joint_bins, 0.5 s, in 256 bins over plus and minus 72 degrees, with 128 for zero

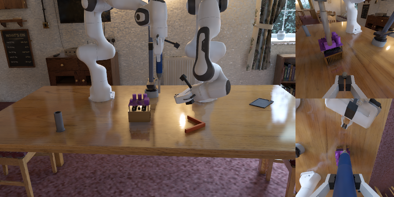R joints 23 3 30 113 -2 65 -36, 408 88 349, 0 -1 -100, 100 0 0, 32. L joints 11 18 -9 140 63 84 20, 408 183 141, -41 -86 -31, -90 43 1, 3. Camera 1678 177 585, -93 -12 -34, -11 99 -4

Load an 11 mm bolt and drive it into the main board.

132 136 130 119 123 130 136 0 130 133 134 127 137 129 125 0
